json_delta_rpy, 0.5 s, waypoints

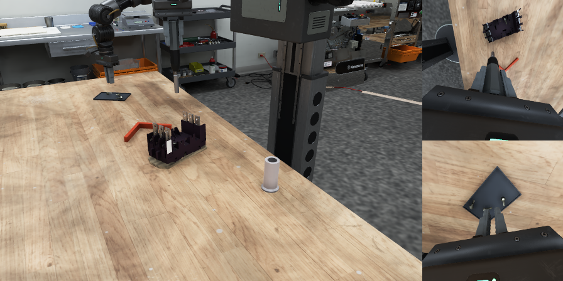R 489 -588 77, 0 3 -100, 20 -98 -3, 11. L 508 -12 337, 0 0 -100, 92 -39 0, 29. Base. Camera 1113 913 540, -56 -70 -44, -78 63 -1

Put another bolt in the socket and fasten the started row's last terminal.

{"right": {"position": {"x": -4.5, "y": -31.5, "z": -20.3}, "rotation": {"roll": -1.7, "pitch": -0.2, "yaw": -0.4}, "grip": 0.11}, "left": {"position": {"x": 0.3, "y": 0.3, "z": 1.1}, "rotation": {"roll": -0.1, "pitch": 0.0, "yaw": 0.0}, "grip": 0.00}}
